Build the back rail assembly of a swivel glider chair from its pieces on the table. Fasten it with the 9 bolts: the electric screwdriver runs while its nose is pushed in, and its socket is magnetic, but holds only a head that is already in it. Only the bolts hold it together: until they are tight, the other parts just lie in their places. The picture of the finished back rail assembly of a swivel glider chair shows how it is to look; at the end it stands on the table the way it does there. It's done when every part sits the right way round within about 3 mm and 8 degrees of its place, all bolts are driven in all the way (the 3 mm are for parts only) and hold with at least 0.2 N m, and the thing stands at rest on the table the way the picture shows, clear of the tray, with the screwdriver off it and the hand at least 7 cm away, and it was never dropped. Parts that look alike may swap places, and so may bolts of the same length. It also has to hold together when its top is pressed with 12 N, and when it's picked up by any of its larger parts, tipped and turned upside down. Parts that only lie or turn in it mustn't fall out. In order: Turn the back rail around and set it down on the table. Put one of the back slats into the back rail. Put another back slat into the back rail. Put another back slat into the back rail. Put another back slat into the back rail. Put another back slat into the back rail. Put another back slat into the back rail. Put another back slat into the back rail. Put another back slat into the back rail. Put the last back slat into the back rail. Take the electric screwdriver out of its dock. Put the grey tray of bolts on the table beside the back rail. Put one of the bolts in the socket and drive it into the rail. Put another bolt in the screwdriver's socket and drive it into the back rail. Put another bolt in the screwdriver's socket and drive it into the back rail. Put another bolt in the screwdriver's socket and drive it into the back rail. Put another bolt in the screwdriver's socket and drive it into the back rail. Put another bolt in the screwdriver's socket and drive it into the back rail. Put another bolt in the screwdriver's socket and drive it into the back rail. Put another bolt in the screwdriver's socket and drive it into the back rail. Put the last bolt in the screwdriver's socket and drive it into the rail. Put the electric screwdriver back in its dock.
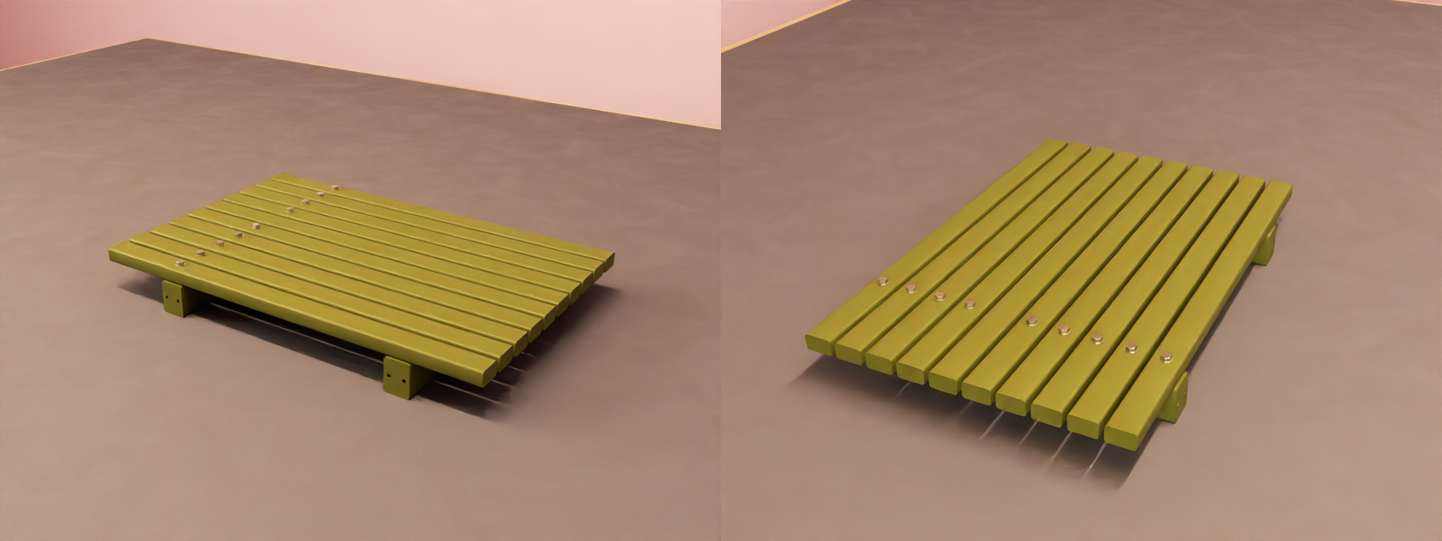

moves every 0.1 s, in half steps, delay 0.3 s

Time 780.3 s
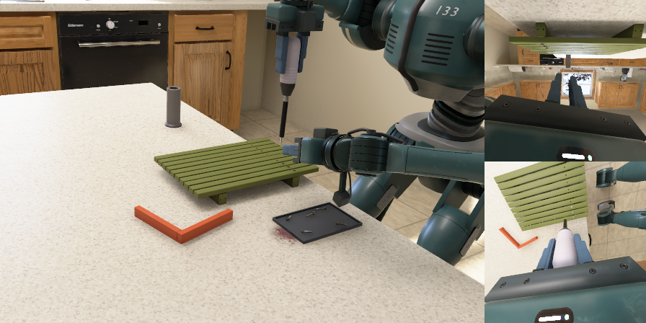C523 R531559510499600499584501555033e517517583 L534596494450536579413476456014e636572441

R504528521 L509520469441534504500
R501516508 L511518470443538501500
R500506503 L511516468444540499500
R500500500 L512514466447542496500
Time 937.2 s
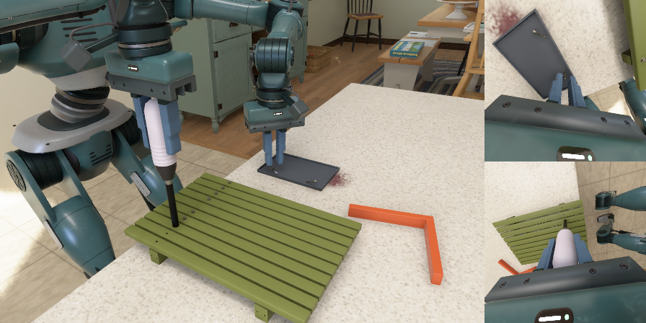C529 R469557362500600500418500557033e403510328 L513594414500600500402500478013e525532488

L499504510500502500500
L499506507
L499510503
L499512498
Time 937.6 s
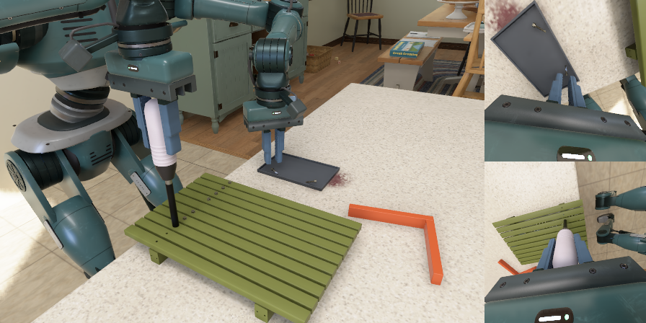C529 R469557362500600500418500557033e403510328 L512594416500600500402500479013e525533490

L499514498
L500512500
L500512500
L500510500
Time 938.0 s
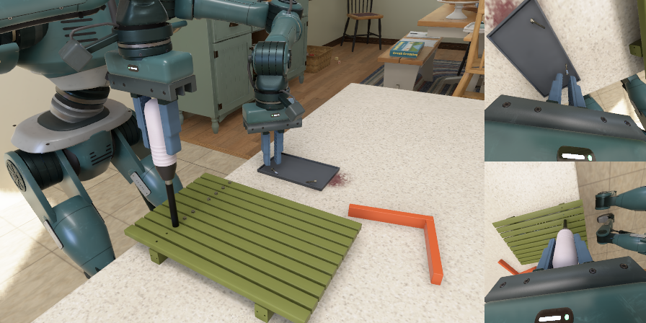C529 R469557362500600500418500557033e403510328 L512596417500600500402500480013e525533491

L500508500
L503508501
L502506499
L500506500
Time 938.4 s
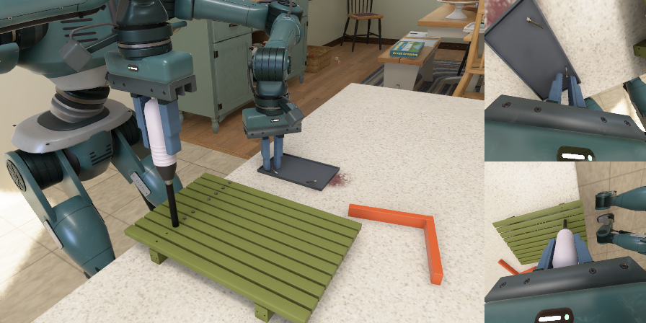C529 R469557362500600500418500557033e403510328 L512599417500600500402500480013e525535490

L500500500
hold
hold
hold
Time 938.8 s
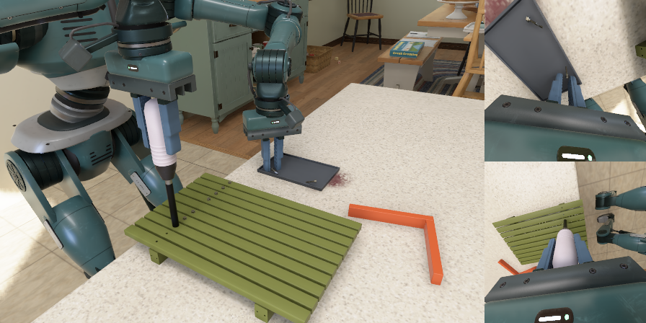C529 R469557362500600500418501557033e403510328 L512599417500600500402500480013e525535491

hold
hold
L502500499500500500487
hold
